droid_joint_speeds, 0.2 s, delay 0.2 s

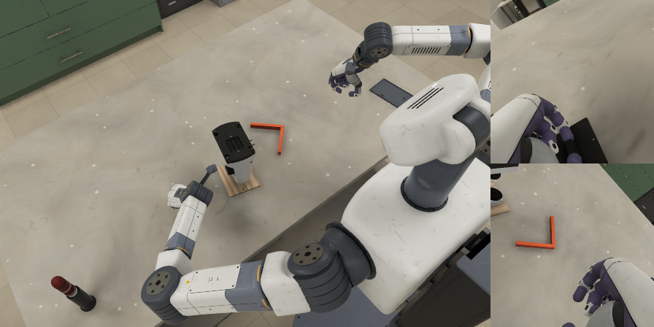R joints 111 69 -105 120 84 -73 42, 471 -280 294, -26 -4 -97, 95 17 -26, 15, tips 17 26 106, 17 68 108, 6 43 74, -10 40 66, -22 39 59. L joints 52 48 -78 91 27 -57 86, 610 262 31, 6 -15 -99, -92 -39 0, 6, tips 17 -32 106, 18 -61 107, 7 -45 64, -10 -42 57, -22 -41 52. Torso joints 721. Base. Camera -70 442 1165, 49 -30 -81, -59 -80 -6

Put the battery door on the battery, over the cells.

[0.00, 0.01, 0.00, -0.01, 0.00, 0.00, -0.01, 0.85, 0.000, 0.000, 0.000, 0.000, 0.000, 0.000, 0.000, 0.000, 0.000, 0.000, 0.000, 0.000, 0.000, 0.000, 0.000, 0.16, 0.24, 0.20, -0.08, 1.20, 0.54, -0.53, 1.00, 0.000, 0.000, 0.000, 0.000, 0.000, 0.000, 0.000, 0.000, 0.000, 0.000, 0.000, 0.000, 0.000, 0.000, 0.000, 0.000, 0.000, 0.000, 0.00]
